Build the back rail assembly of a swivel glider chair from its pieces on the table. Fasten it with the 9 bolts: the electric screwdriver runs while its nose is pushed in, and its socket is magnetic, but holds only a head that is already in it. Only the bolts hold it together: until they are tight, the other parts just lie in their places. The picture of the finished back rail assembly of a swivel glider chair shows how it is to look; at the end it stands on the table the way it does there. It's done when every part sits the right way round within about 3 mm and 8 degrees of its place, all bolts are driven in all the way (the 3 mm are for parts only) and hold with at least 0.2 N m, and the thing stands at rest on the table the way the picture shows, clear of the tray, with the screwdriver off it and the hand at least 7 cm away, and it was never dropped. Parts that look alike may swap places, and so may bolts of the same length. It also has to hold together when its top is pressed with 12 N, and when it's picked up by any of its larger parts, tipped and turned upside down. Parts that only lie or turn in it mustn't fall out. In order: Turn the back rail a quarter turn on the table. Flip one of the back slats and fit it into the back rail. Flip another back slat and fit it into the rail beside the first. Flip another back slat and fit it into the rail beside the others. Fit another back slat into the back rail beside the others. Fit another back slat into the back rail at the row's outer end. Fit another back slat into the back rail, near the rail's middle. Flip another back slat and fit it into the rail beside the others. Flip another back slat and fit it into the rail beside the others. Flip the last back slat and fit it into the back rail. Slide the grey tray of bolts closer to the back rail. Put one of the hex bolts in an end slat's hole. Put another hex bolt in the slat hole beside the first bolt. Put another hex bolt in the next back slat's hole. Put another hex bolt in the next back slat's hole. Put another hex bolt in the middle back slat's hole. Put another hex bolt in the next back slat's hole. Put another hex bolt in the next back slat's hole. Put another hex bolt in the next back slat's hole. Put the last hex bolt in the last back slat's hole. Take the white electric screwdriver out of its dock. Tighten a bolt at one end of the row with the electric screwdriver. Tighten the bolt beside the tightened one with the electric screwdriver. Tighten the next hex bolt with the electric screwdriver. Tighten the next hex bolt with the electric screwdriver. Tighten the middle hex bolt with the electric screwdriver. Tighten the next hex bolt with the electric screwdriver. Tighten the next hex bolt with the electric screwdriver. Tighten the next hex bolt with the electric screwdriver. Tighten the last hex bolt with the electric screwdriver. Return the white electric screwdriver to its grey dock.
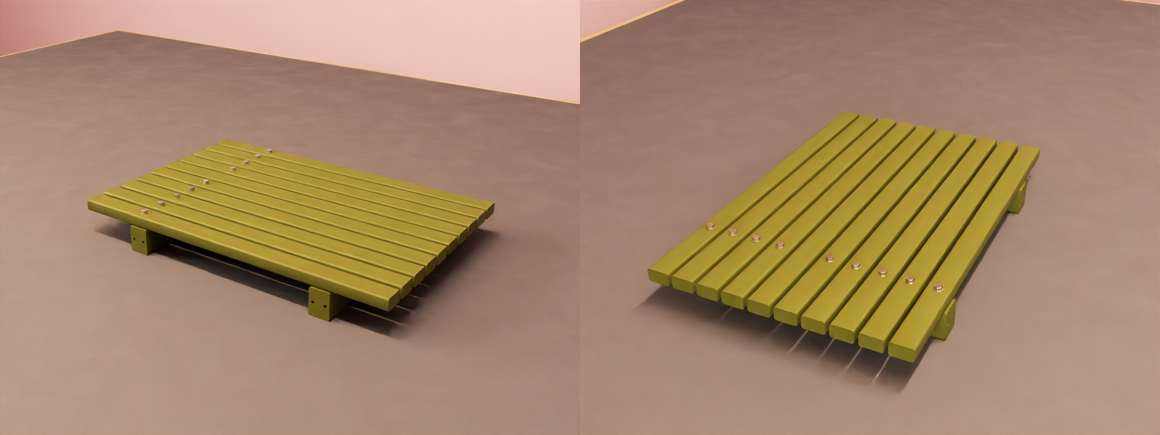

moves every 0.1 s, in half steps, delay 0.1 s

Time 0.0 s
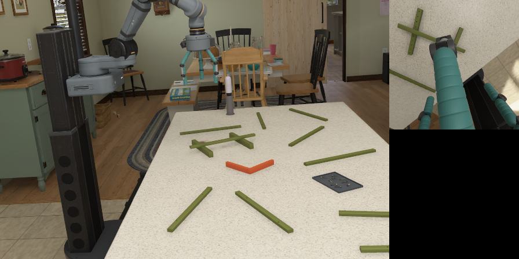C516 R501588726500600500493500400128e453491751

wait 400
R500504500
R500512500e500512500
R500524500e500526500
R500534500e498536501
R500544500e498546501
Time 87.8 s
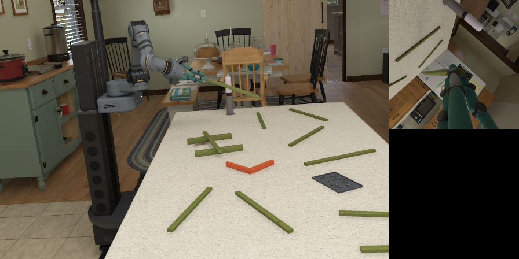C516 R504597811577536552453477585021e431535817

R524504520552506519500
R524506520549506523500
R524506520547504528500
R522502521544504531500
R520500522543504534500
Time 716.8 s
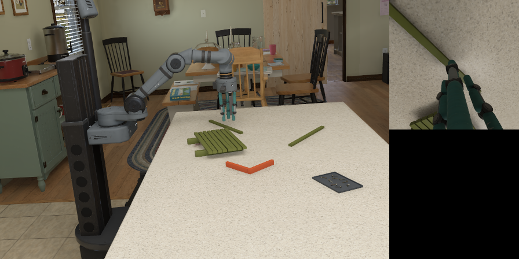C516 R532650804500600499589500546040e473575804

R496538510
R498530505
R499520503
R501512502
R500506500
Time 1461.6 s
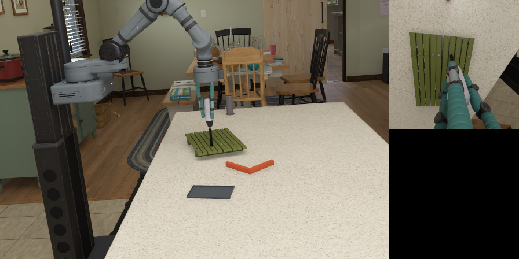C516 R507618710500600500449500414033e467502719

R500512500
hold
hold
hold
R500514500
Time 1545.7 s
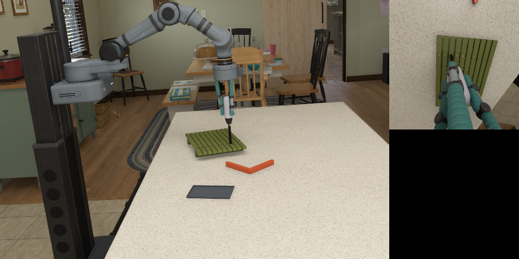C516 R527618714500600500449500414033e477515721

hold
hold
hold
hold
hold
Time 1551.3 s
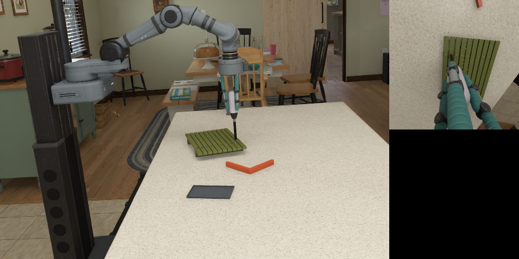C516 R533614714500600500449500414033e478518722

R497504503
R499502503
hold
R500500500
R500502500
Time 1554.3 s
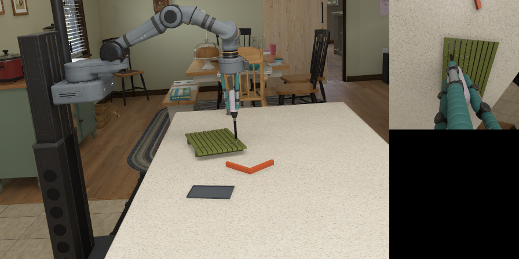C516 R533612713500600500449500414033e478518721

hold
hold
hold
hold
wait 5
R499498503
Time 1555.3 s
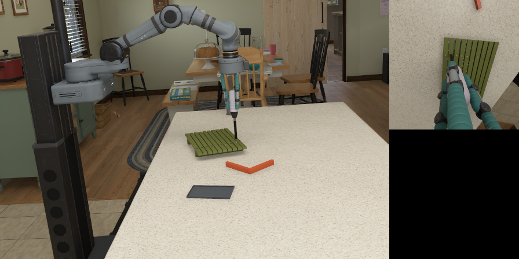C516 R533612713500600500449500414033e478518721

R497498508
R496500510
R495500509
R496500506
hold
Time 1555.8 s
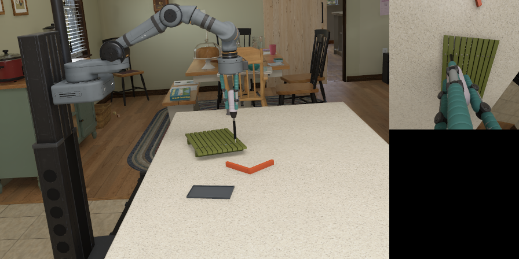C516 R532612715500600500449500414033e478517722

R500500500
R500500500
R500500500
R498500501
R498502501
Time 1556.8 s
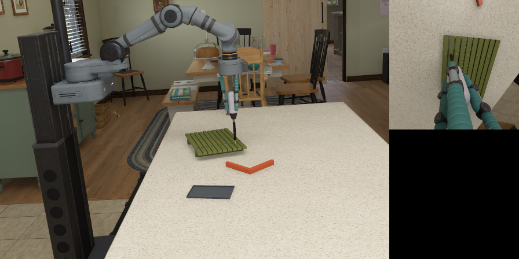C516 R532614715500600500449500414033e478517722

R500502500
hold
R498500501
R498502501
hold
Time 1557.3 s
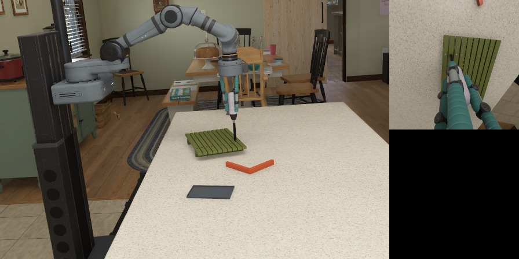C516 R532615715500600500449500414033e478518722

R500500500
R500502500
R500502500
R500500500
R500498500
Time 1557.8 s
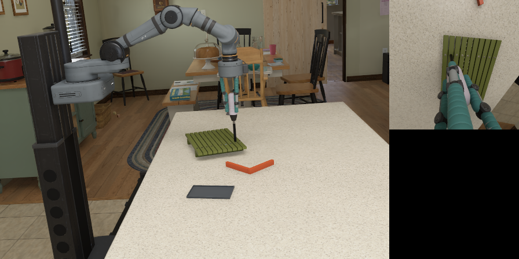C516 R532616715500600500449500414033e479518722

hold
hold
hold
hold
hold
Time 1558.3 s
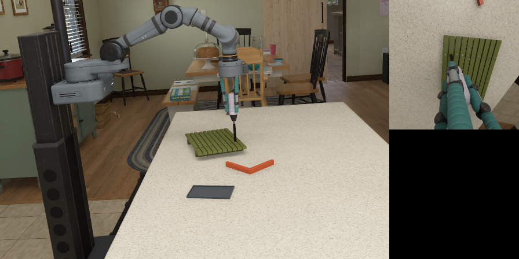C516 R532616715500600500449500414033e479518722

hold
hold
hold
hold
hold
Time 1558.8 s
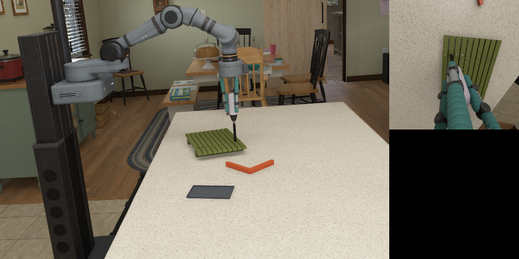C516 R532616715500600500449500414033e479518722

hold
hold
hold
hold
hold
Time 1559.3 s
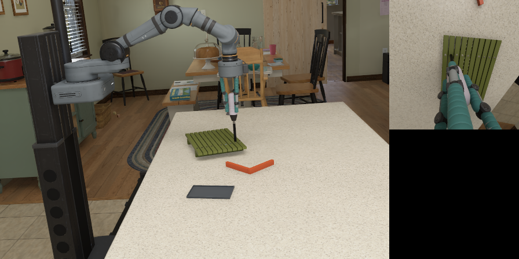C516 R532616715500600500449500414033e479518722

hold
hold
hold
hold
hold
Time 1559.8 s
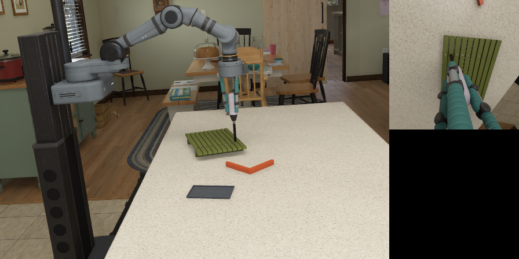C516 R532616715500600500449500414033e479518722

hold
hold
hold
hold
hold
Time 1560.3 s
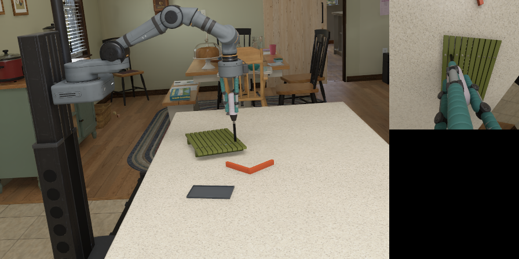C516 R532616715500600500449500414033e479518722

hold
hold
hold
hold
hold
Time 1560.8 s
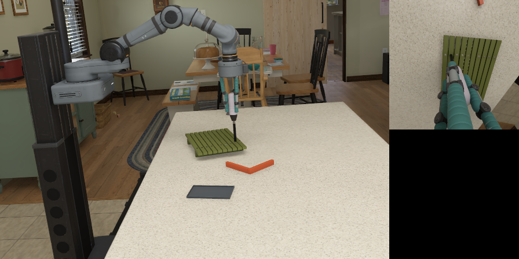C516 R532616715500600500449500414033e479518722

hold
hold
hold
hold
hold
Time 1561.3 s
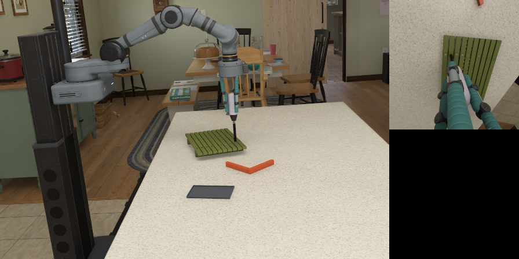C516 R532616715500600500449500414033e479518722

hold
hold
hold
hold
hold
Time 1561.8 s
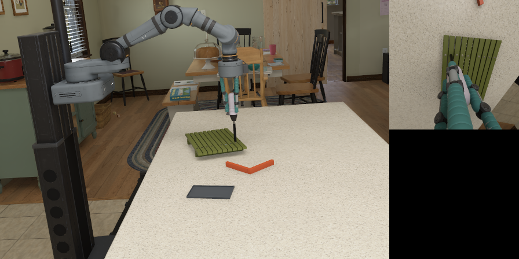C516 R532616715500600500449500414033e479518722

hold
R497496499
hold
hold
hold
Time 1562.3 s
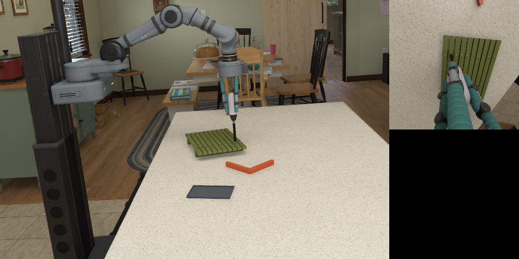C516 R532615715500600500449500414033e478518722

hold
hold
hold
hold
hold
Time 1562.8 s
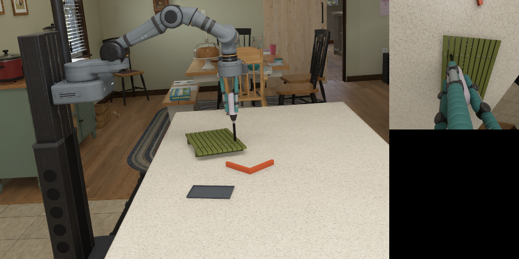C516 R532615715500600500449500414033e478518722

hold
hold
R500498500
R500500500
hold
R500500500
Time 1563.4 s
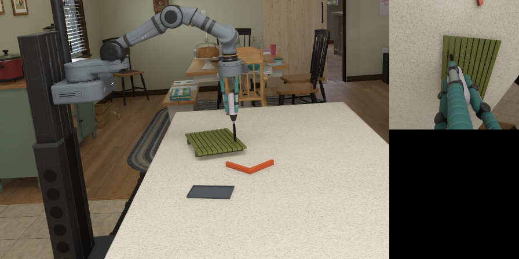C516 R532616715500600500449500414033e479518722

R500500500
R501500502
hold
R500498500
hold
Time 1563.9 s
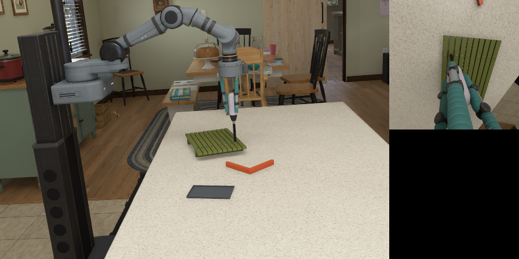C516 R532616715500600500449499414033e479518722

hold
hold
hold
hold
hold
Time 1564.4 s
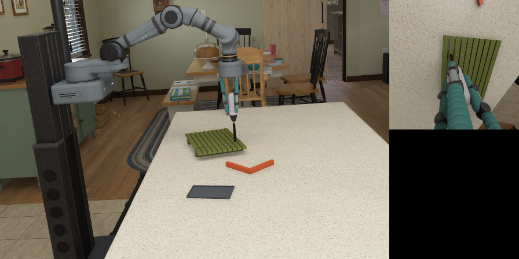C516 R532616715500600500449500414033e479518722

hold
hold
hold
hold
R500500500
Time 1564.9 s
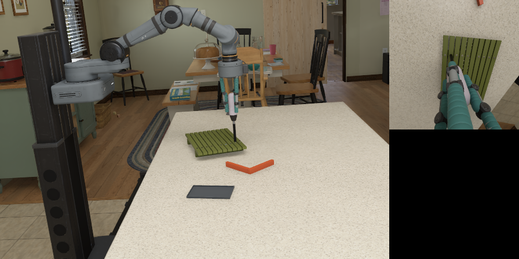C516 R532616715500600500449500414033e479518722

R500504500
R500508500
R500510500
R502510499
hold
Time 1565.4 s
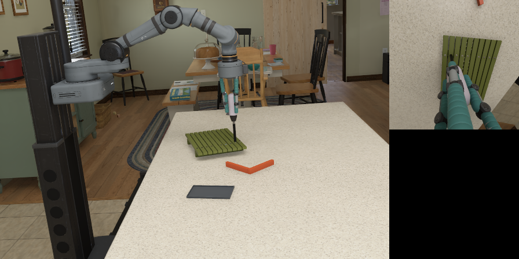C516 R532616715500600500449500414033e479519722

R500508500
R500510500
hold
hold
hold
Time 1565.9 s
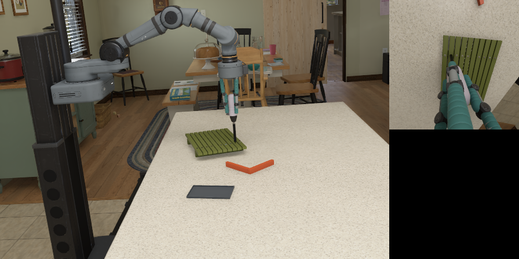C516 R532617715500600500449500414033e479519722

R500510500
hold
hold
hold
R502510499
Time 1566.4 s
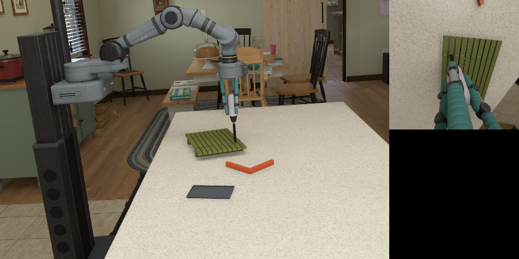C516 R532617715500600500449500414033e479519722

hold
R500510500
hold
hold
R502510499
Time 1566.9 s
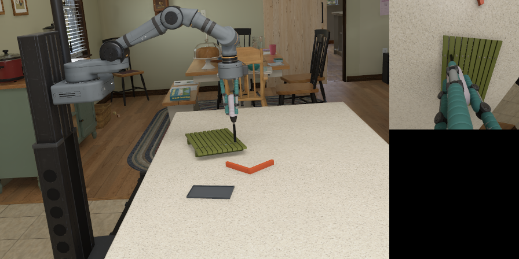C516 R532617715500600500449500414033e479519722

hold
hold
hold
hold
hold
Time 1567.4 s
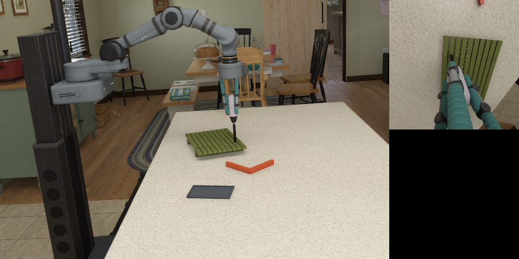C516 R532617715500600500449500414033e479519722

hold
R500510500
R500512500
R500514500
hold
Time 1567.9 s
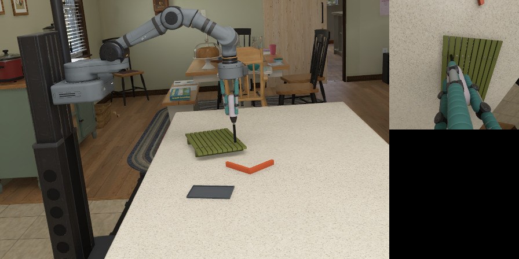C516 R532618715500600500449500414033e479519722

hold
R502514499
hold
hold
R500514500
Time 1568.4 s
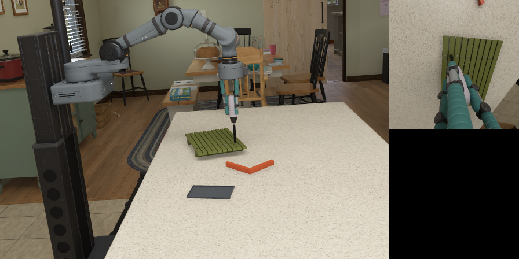C516 R532618715500600500449500414033e479520722

hold
hold
hold
R502514499
hold
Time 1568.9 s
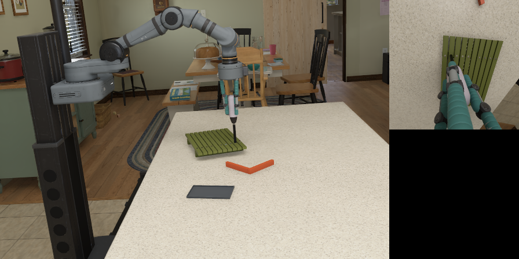C516 R532618715500600500449500414033e479520722

R500514500
hold
hold
R503514501
hold
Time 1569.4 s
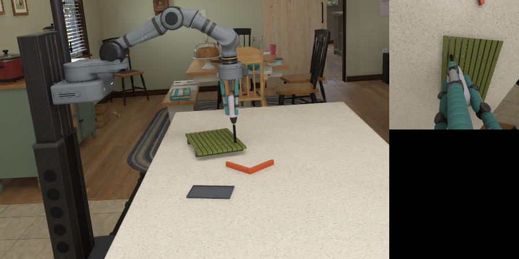C516 R532618715500600500449500414033e480520722

R500514500
R500514500
hold
hold
R500516500
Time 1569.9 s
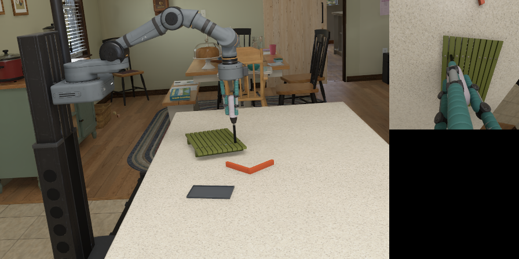C516 R532618715500600500449500414033e479520722

hold
R500514500
hold
hold
hold
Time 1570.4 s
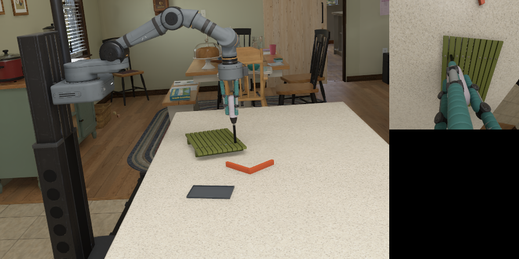C516 R532618715500600500449500414033e479520722

hold
hold
R500516500
hold
hold
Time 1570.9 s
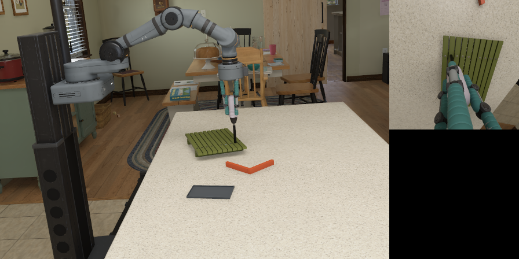C516 R532618715500600500449500414033e479520722

R502514499
hold
hold
R500516500
hold
